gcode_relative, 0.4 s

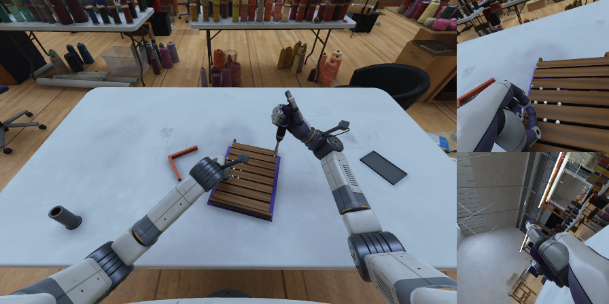R 613 -136 264, -19 94 27, 96 13 23, 0, tips 66 96 78, 21 39 80, 5 38 77, -11 36 73, -29 45 71. L 528 2 54, 8 -34 -94, -97 -24 0, 0, tips 18 -41 106, 20 -52 107, 7 -45 62, -10 -43 56, -22 -42 51. Base. Head 0 49. Camera 128 0 648, 65 0 -76, 0 -100 0

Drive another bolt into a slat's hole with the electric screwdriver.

T1 G91 G1 X-0.7 Y-0.6 Z-9.4
